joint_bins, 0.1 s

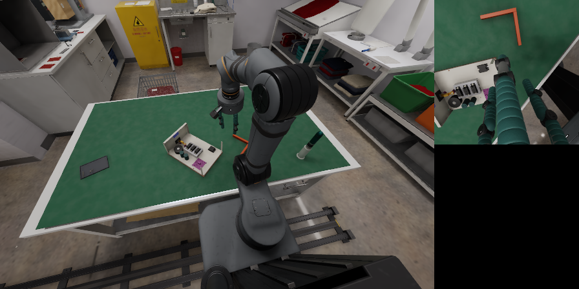R joints 5 -12 -7 119 -29 73 6, 475 -19 266, 11 -11 -99, -29 -95 7, 61. Torso joints 707. Base. Camera 12 152 772, 58 -13 -80, -22 -98 0

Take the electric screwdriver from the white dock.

141 130 129 127 132 129 112 122 128 128 128 128
